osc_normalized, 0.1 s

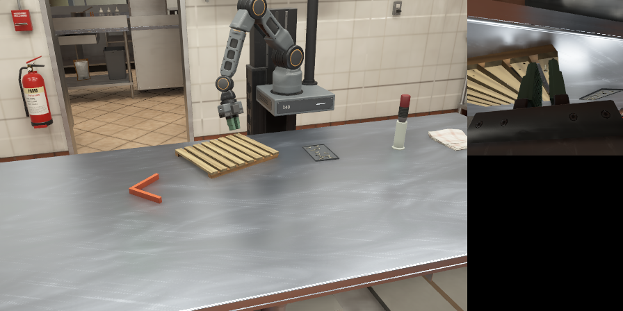R 260 -316 54, 33 12 -94, -36 93 -1, 13. Base. Camera 1879 -715 638, -89 22 -40, 25 97 -2

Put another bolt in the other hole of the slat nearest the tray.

[0.066, 0.045, 0.037, -0.037, 0.080, 0.064, 0.72, 0.000, 0.000, 0.000]
